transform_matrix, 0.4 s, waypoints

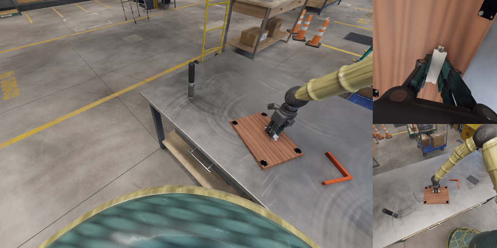R 676 -336 33, -1 0 -100, 50 -87 0, 24. Camera 126 14 663, 63 12 -77, 19 -98 0
matrix: 0.867 0.498 -0.006 0.676 0.498 -0.867 0.000 -0.336 -0.005 -0.003 -1.000 0.033; gripper: 0.024

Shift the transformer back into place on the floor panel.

matrix: 0.867 0.498 -0.005 0.677 0.498 -0.867 0.001 -0.336 -0.004 -0.003 -1.000 0.033; gripper: 0.019
